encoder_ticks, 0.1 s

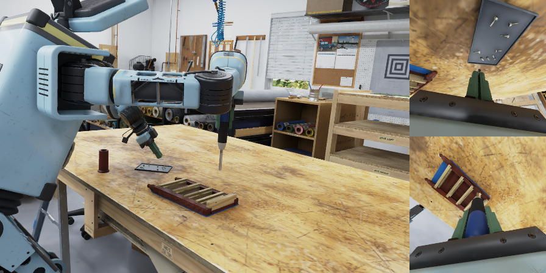R joints 114 50 -74 94 -90 105 -17, 532 -307 266, 0 0 -100, 87 -49 0, 32. L joints 111 31 -111 110 42 -53 50, 531 65 75, 51 -27 -82, 71 68 21, 2. Torso joints 419. Base. Camera -310 -1119 447, 67 72 -19, 74 -67 6
3345,2619,1206,3117,1024,3243,1855,32,3308,2405,787,3303,2531,1449,2616,2,419,0,0,2048

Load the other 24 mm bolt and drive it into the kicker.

3388,2580,1168,3119,1054,3232,1904,0,3331,2396,739,3340,2400,1462,2518,3,418,0,0,2048
